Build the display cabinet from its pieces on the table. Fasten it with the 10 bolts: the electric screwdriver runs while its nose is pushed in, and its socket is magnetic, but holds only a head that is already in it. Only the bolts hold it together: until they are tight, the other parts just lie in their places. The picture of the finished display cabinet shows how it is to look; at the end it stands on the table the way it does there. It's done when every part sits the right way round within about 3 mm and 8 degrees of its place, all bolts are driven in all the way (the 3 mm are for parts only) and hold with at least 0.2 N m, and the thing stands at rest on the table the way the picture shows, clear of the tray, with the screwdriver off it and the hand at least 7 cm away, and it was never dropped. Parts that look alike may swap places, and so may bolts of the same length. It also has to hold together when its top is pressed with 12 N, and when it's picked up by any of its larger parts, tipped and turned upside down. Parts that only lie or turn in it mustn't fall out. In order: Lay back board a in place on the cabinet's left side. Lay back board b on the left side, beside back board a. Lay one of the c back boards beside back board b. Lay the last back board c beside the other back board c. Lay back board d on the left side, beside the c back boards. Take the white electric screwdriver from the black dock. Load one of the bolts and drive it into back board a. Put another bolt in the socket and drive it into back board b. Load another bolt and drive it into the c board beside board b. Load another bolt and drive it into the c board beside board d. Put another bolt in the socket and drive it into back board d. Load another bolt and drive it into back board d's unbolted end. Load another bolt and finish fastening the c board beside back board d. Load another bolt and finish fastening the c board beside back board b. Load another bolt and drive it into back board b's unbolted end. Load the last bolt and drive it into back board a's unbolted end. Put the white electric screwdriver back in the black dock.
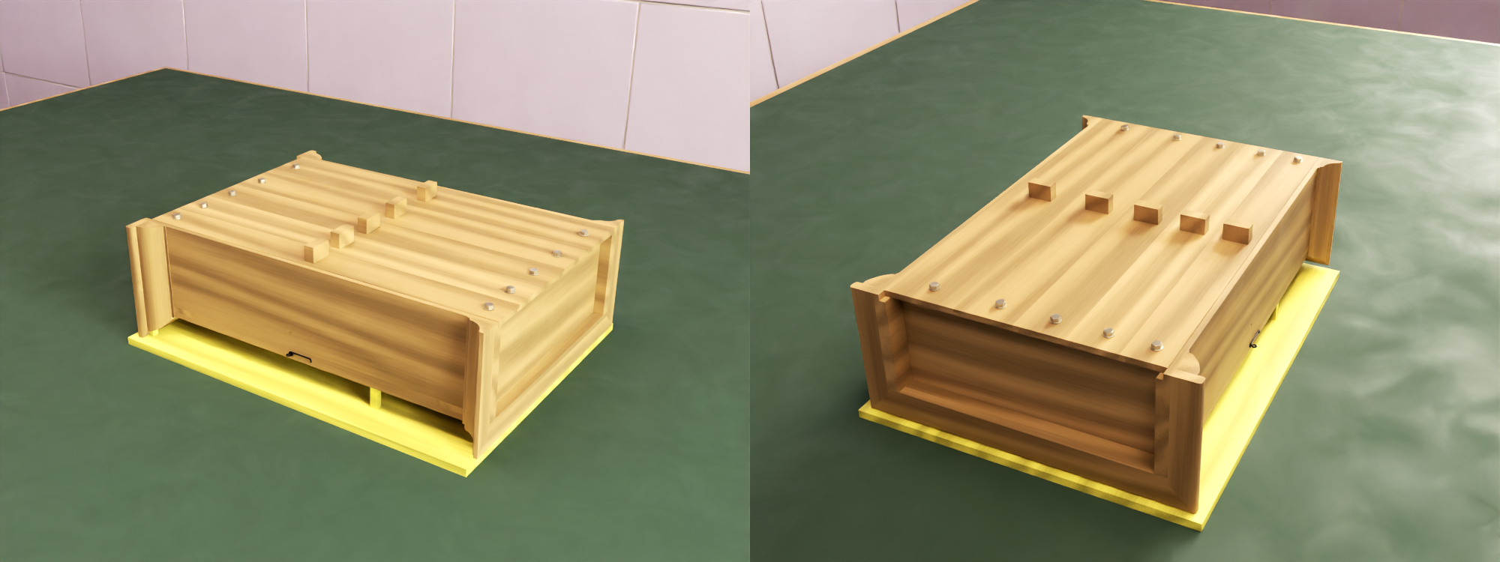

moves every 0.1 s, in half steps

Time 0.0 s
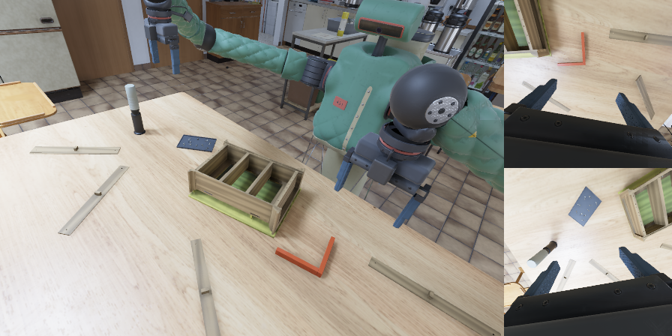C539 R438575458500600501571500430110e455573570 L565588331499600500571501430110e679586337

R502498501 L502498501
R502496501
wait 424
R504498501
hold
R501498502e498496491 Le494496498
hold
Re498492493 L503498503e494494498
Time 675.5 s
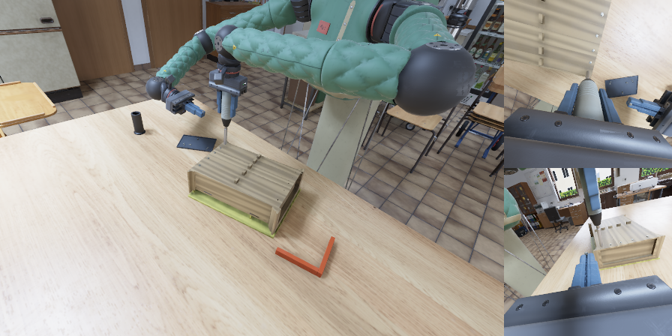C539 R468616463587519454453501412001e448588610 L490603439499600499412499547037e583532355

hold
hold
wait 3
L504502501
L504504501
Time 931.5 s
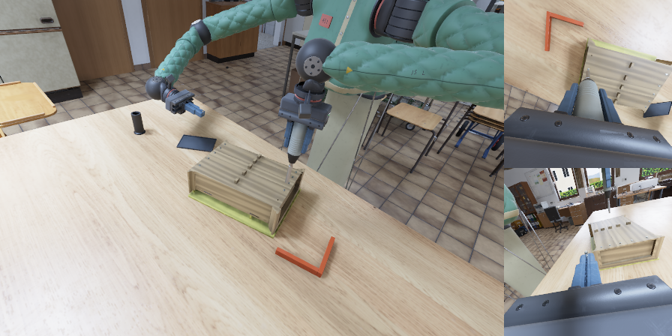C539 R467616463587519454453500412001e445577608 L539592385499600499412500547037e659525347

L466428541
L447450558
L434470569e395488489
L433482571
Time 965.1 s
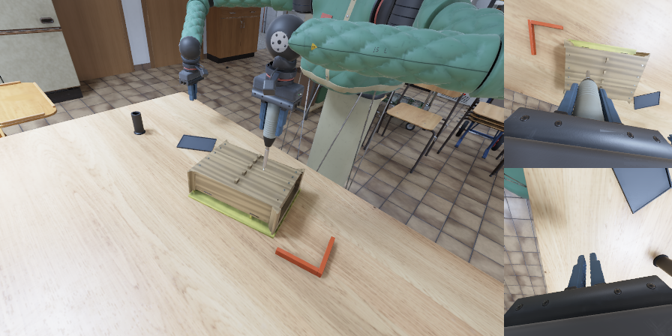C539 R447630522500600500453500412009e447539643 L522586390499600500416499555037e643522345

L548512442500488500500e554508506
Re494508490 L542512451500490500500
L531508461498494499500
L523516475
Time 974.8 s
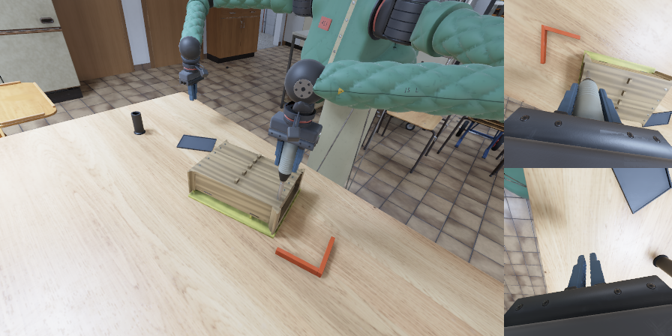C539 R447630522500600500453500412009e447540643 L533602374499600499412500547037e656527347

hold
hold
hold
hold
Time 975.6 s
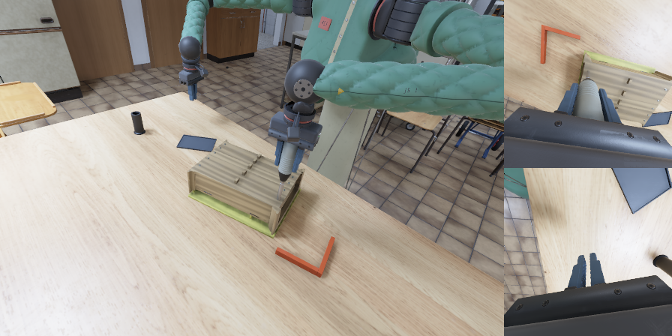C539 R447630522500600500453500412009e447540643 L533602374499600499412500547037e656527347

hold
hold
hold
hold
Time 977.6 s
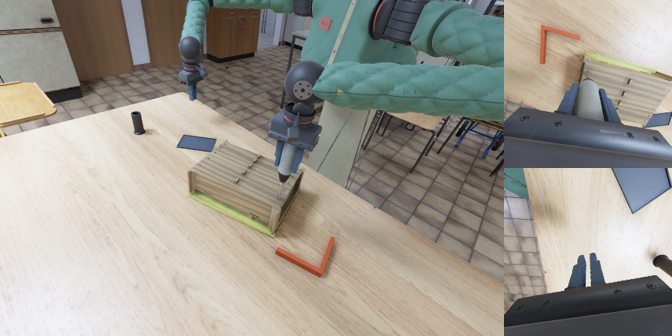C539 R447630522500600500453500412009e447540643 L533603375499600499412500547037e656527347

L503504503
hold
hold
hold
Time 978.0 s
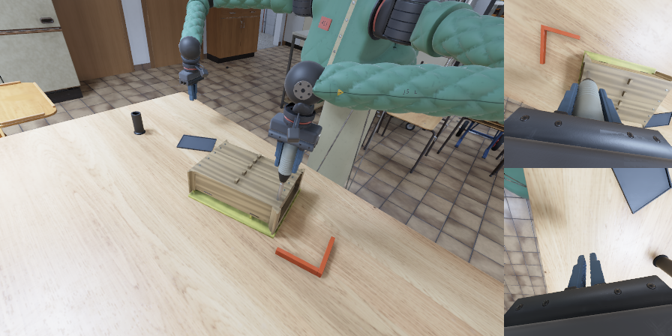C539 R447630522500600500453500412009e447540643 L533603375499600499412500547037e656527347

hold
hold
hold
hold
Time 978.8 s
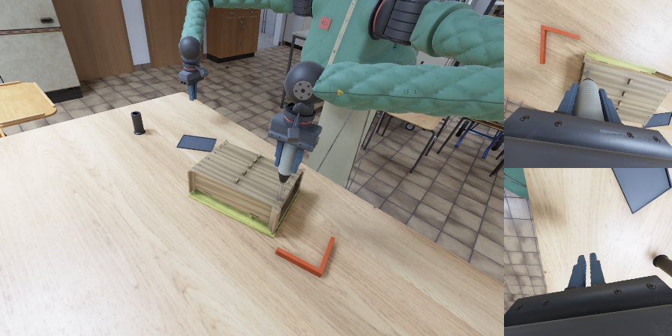C539 R447630522500600500453500412009e447540643 L533603375499600499412500547037e656527347

hold
hold
hold
hold
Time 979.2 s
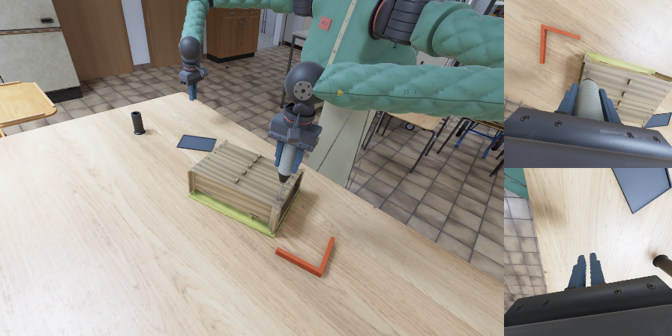C539 R447630522500600500453500412009e447540643 L533603374499600499411499546037e656527347

hold
hold
hold
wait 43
L503498503
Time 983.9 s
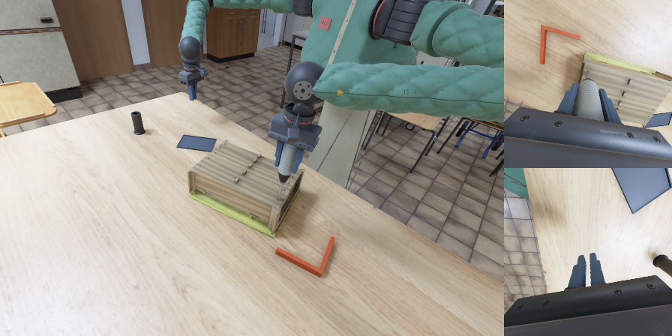C539 R447630522500600500453500412009e447540643 L533603375499600499412500547037e656527347

L501488502
L503470505
L503446505
L493428511
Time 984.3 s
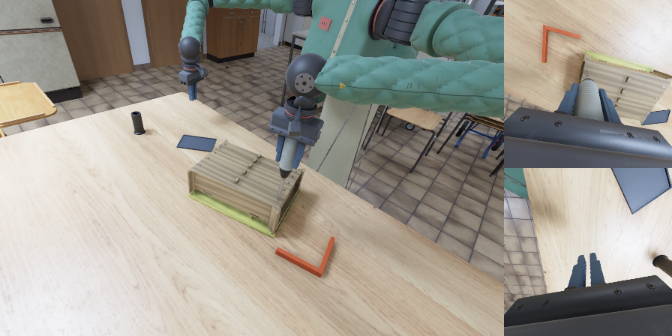C539 R447630522500600500453500412009e447540643 L533600375499600499412500547037e656526347

L473426524
L450440539e426478491
Re497504489 L430466552
L424490560
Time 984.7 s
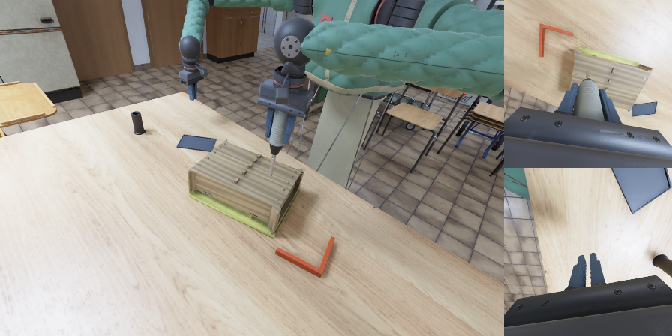C539 R447629522500600500453500412009e447540643 L525586381499600499412500547037e644521346

L427498565e393498498
Re496502493 L429492564
L430492562
L426490561
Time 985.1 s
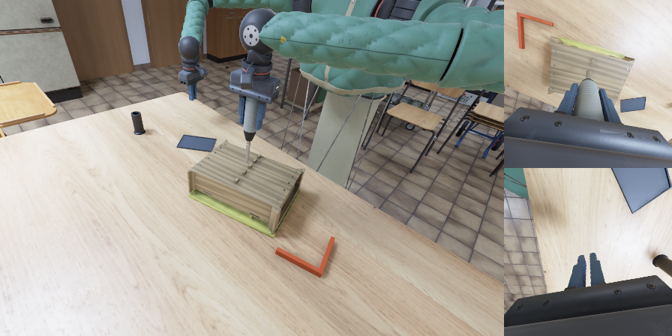C539 R447630522500600500453500412009e447540643 L506586396500600499412500547037e622519346

L426500559
L424496559
L424498559
L426498561
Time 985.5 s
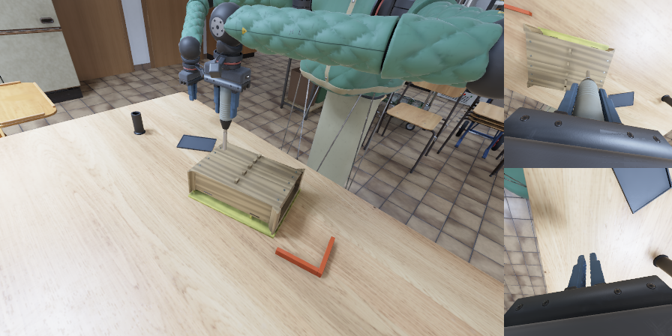C539 R447630522500600500453500412009e447540643 L489586409500600500412500547037e600520350

L427496563e396502532
L427494565
L432492563
L429492564e404504543
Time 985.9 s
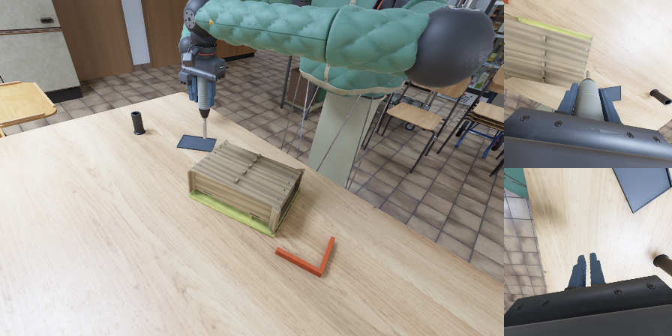C539 R447630523500600500453500412009e447540643 L472586424500600500412500547037e580520357

L428494560
L427496557
L427498557e409508554
L429496558
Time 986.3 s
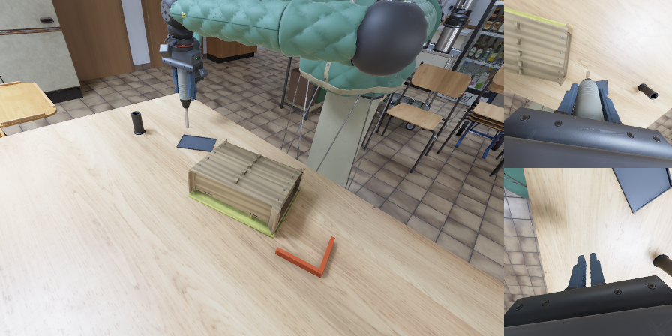C539 R447630523500600500453500412009e447540643 L455587437500600500412500547037e561520367

L429494558
L429494556e419508563
Re495502488 L429492556
L427492557
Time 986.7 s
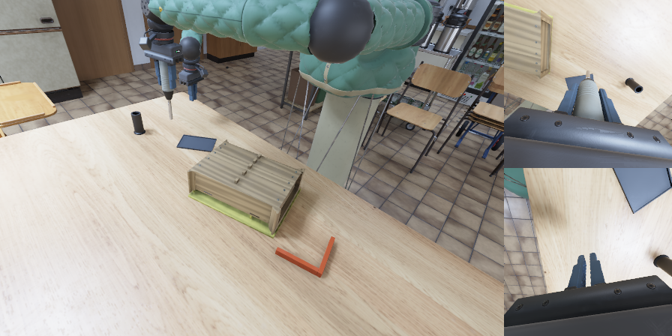C539 R447631523500600500453500412009e447541643 L441587448500600500412500547037e544520380

L429494556
L433502557
L428496560
L426496559e428514591
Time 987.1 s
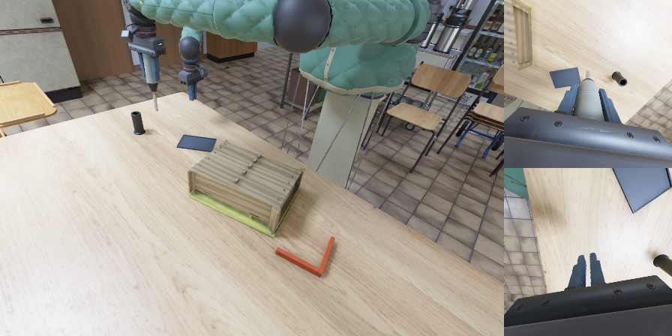C539 R447630523500600500453500412009e447540643 L424587461500600500412500547037e530522395

Re496506491 L423496562
L426494561
L426488561
L433500559
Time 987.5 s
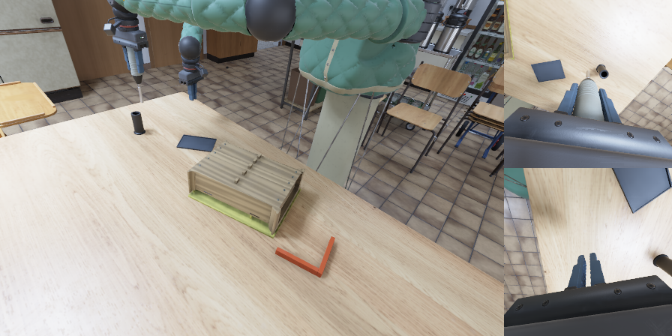C539 R447630523500600500453500412009e447540643 L405587477500600500412500547037e516522415

L439500550
L449512542
L468526529
L486530515e479528556
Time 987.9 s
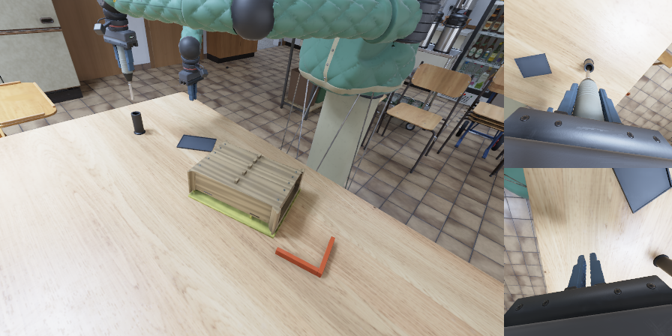C539 R447630523500600500453500412009e447540643 L394590486500600500412500547037e508526431

Re498504493 L497526503
L502514499e490520530
hold
L502490499
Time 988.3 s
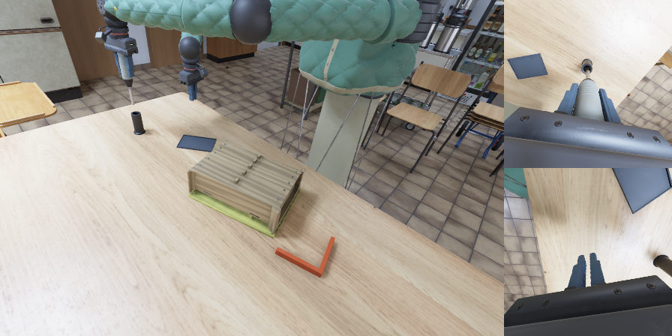C539 R447630522500600500453500412009e447540643 L392596487500600500412500547037e508528433

hold
hold
hold
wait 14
L504496499
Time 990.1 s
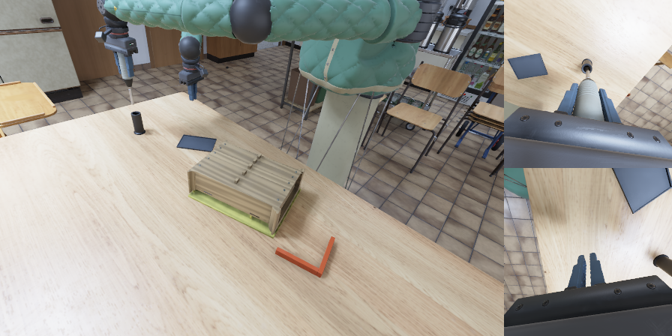C539 R447630523500600500453500412009e447540643 L392596487500600500412500547037e508528433

L506504500
L506514500
L509526498
L509536498
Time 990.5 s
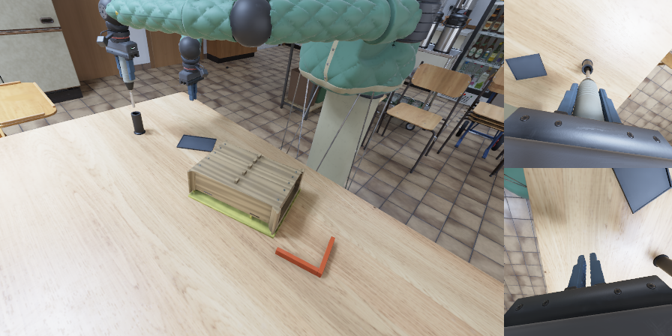C539 R447630523500600500453500412009e447540643 L393600487500600500412500547037e508531432

L505546497e490536530
L502554499
L502556501
L505554503502500501500
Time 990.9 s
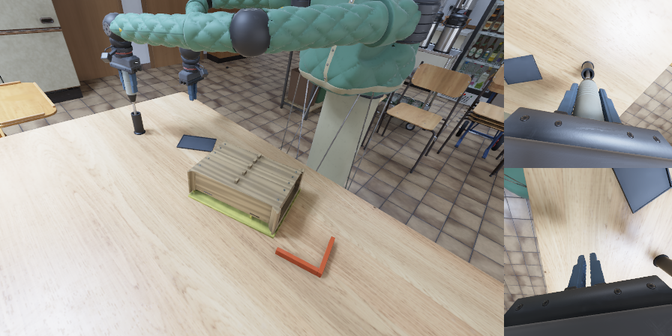C539 R447630523500600500453500412009e447540643 L393611487500600500412500547037e508538434

L506548502e493538535
L506542500
L504532501
L504526501
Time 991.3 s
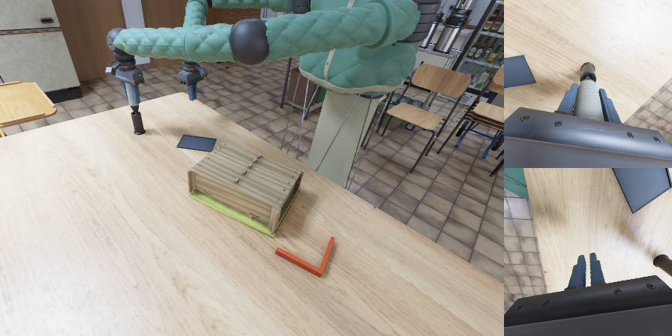C539 R447630523500600500453500412009e447540643 L393623488500600501412500547037e508543436

L502516501
L504508499
hold
hold
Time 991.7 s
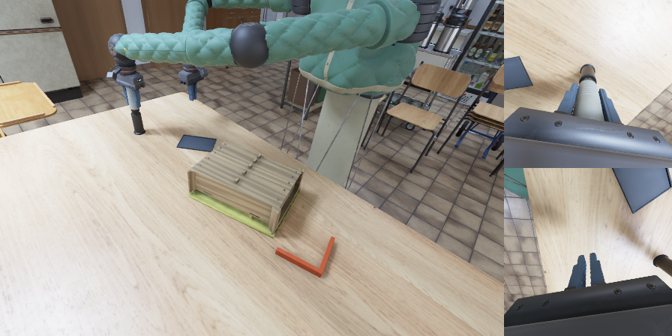C539 R447630522500600500453500412009e447540643 L393626487499600500412499547037e508545436

L506496502
hold
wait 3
L506498502501500498529
hold
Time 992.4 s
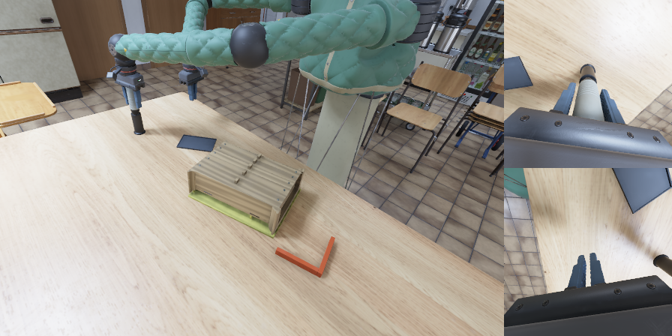C539 R447630523500600500453500412009e447540643 L393627487500600500412500547056e508545436

hold
hold
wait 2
L504494501
L504484501
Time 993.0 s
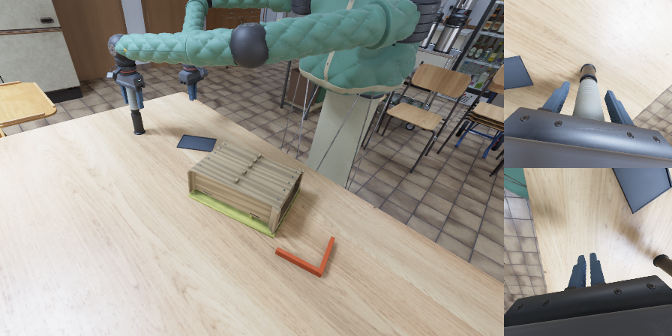C539 R447630523500600500453500412009e447540643 L393627488500600500412500547066e508546437

L504470499
L504456499
L502442499e490478516
Re497506495 L504432499
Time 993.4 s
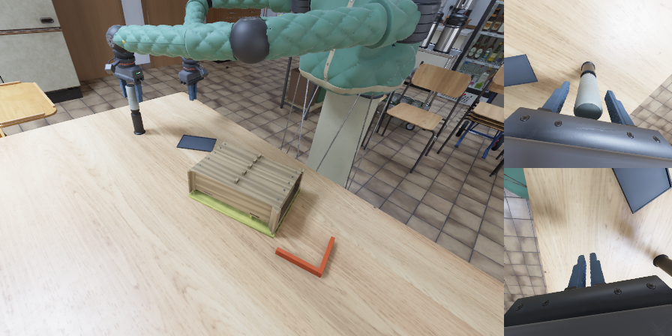C539 R447630523500600500453500412009e447541643 L393620488500600501412500547066e508541435

L504424499
L504422499
L506434500
L503444497
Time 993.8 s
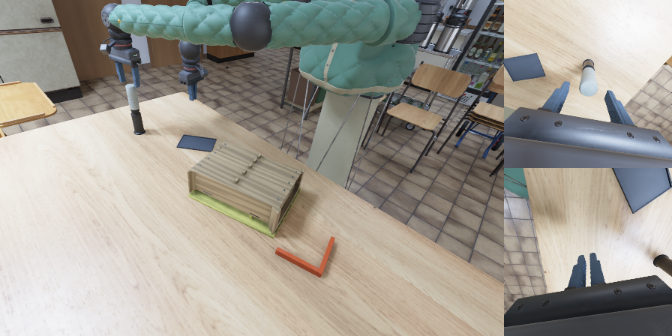C539 R447630523500600500453500412009e447540643 L393603488500600500412500547066e508532432

L503456497
L502468499
L504476499
L504488499
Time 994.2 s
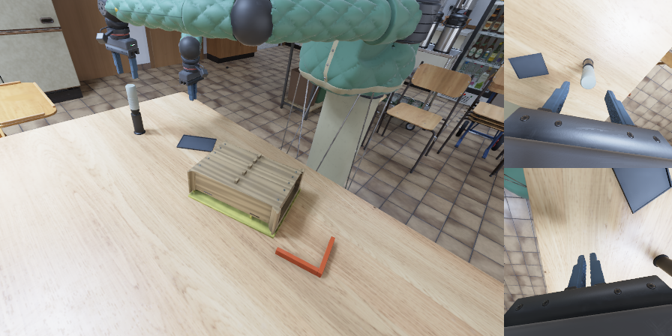C539 R447630523500600500453500412009e447540643 L393596487500600500412500547066e508529431

hold
hold
hold
hold
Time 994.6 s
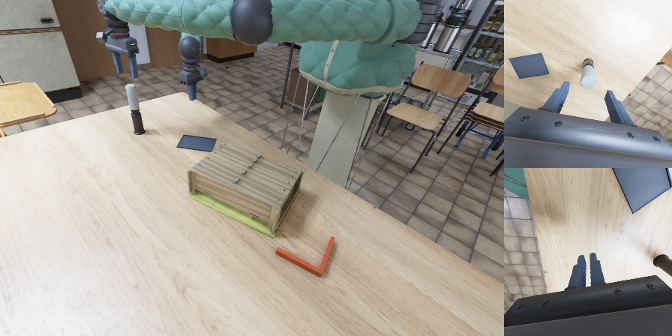C539 R447630523500600500453500412009e447540643 L393595487500600500412500547066e508529431

hold
hold
hold
hold
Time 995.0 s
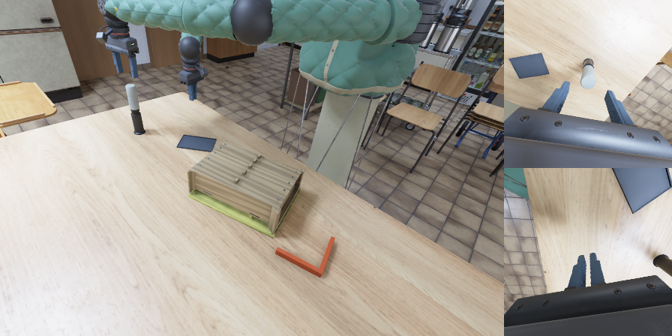C539 R447630523500600500453500412009e447540643 L393595487500600500412500547066e508529431

done
